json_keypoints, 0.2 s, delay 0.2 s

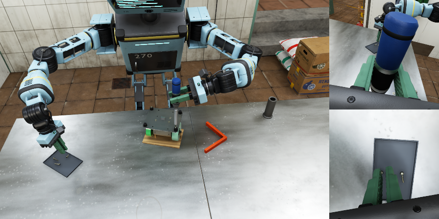R 637 -409 77, 8 23 -97, 95 -33 0, 8. L 609 61 301, 3 -97 -25, -100 -3 -1, 31. Base. Camera 1383 -7 948, -74 3 -67, 7 100 -3
{"right": {"points": [627.7, -436.3, 193.9, 624.1, -404.3, 77.4, 650.5, -413.5, 77.5]}, "left": {"points": [605.8, 177.5, 330.2, 583.8, 60.6, 300.4, 634.8, 62.0, 300.7]}, "base": [0.0, 0.0, 0.000]}

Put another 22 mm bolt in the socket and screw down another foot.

{"right": {"points": [653.2, -453.4, 162.3, 640.5, -446.3, 42.3, 667.7, -456.5, 42.3]}, "left": {"points": [605.5, 177.3, 331.7, 598.9, 61.0, 301.4, 619.3, 61.6, 301.4]}}
